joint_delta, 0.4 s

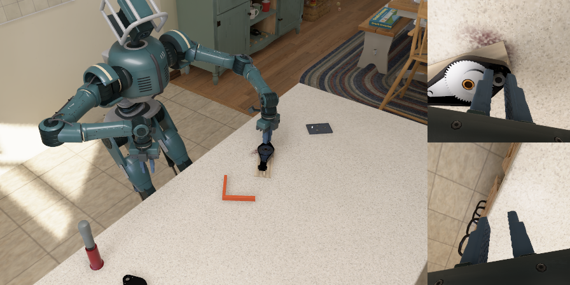R joints 89 72 -96 127 -94 84 -72, 349 -282 132, 0 1 -100, 79 61 0, 24. L joints 73 34 -78 69 -103 87 -150, 563 232 69, -1 -1 -100, 7 100 -1, 16. Torso joints 359. Base. Camera 1374 -1027 1199, -53 59 -61, 76 65 -4

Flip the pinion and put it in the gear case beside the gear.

L497499499498499496499484
